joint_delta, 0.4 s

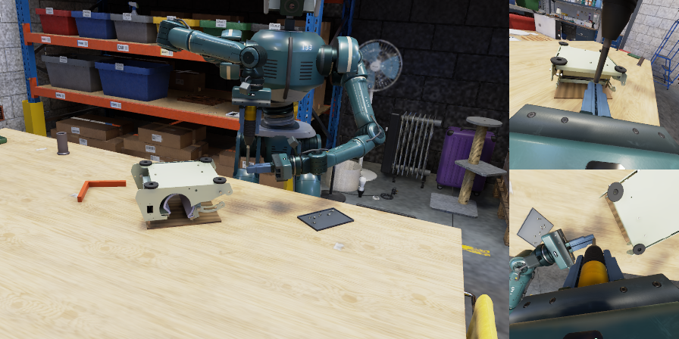R joints 106 34 -104 99 -78 83 63, 464 -129 258, 0 -1 -100, 0 -100 1, 35. L joints 37 16 -60 77 -58 37 -87, 464 -119 130, 8 -99 -13, -100 -8 0, 1. Torso joints 415. Base. Camera 1680 -133 579, -94 2 -35, 0 100 6

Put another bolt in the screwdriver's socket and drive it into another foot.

R497501498502498496501465 L457469557466549543410499 B500500500
